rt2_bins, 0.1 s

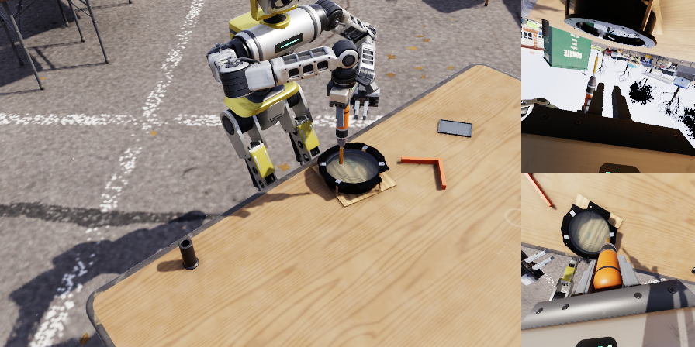R 459 -94 293, 0 0 -100, 47 -88 0, 36. L 359 93 151, 64 -76 -10, 76 65 -1, 15. Base. Camera 1278 -940 1188, -61 40 -68, 61 79 -8

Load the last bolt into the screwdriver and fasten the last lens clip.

0 130 123 123 127 128 125 194 124 134 131 128 128 128 220 128 128 128
